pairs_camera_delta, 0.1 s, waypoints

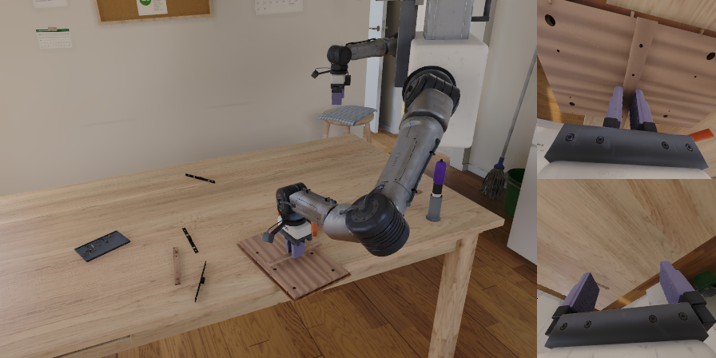R 286 -331 1714, 5 90 43, 25 -43 87, 94. L 78 206 1210, 7 90 44, -53 -34 78, 15. Base. Camera 763, -4 -90 -43

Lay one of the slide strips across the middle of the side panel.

R: position x=+0 y=+0 z=+0 rotation rx=+0.0 ry=+0.1 rz=-0.1 | L: position x=+0 y=+5 z=+5 rotation rx=+0.2 ry=-0.5 rz=+0.0 grip=-15 | base forward=+0 left=+0 turn_left=+0.0
